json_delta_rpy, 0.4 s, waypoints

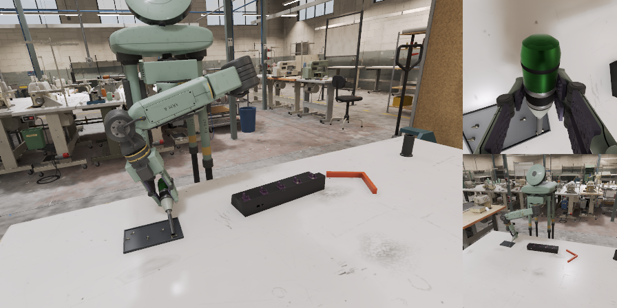R 563 -131 64, -7 34 -94, 23 92 32, 37. Base. Camera 1264 -205 429, -87 36 -34, 40 92 -6

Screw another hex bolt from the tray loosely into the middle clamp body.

{"arm": {"position": {"x": -12.0, "y": 0.5, "z": 1.6}, "rotation": {"roll": 2.0, "pitch": -0.3, "yaw": -0.8}, "grip": 0.17}, "base": {"forward": -0.1, "left": -0.1, "turn_left": 0.0}}
